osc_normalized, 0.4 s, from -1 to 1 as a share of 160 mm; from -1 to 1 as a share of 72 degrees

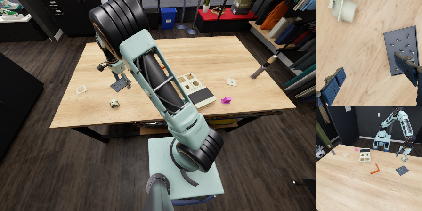R 512 326 869, -1 -1 -100, 71 70 -1, 109. Base. Camera -14 129 1427, 50 -5 -87, -9 -100 0

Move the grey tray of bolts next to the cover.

[0.365, 0.231, -0.130, 0.000, 0.000, 0.000, -0.58, 0.000, 0.000, 0.000]
